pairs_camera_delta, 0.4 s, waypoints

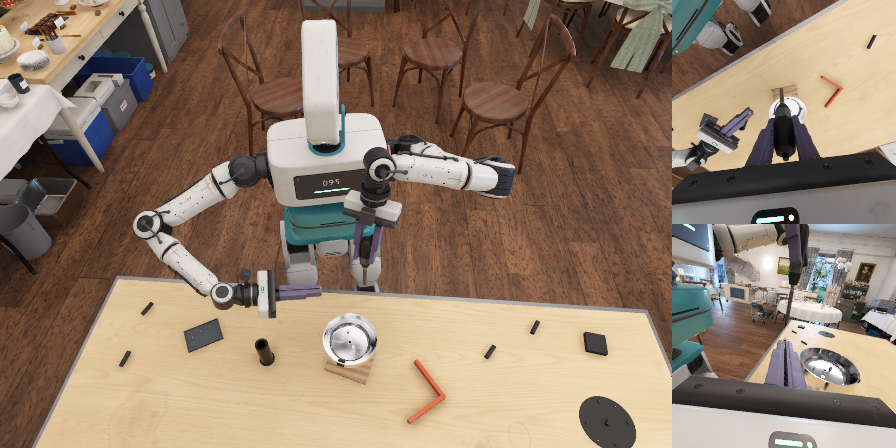R -53 189 1177, 98 -3 17, 13 77 -63, 2. L 73 81 1058, -8 82 57, 92 28 -27, 30. Base. Camera 2026, -3 -63 -77

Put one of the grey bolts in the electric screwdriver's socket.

R: position x=+47 y=+10 z=+22 rotation rx=+0.0 ry=+0.1 rz=+0.1 grip=+3 | L: position x=-61 y=+3 z=+0 rotation rx=-0.2 ry=-0.2 rz=+0.4 grip=-30 | base forward=+0 left=+0 turn_left=+0.0
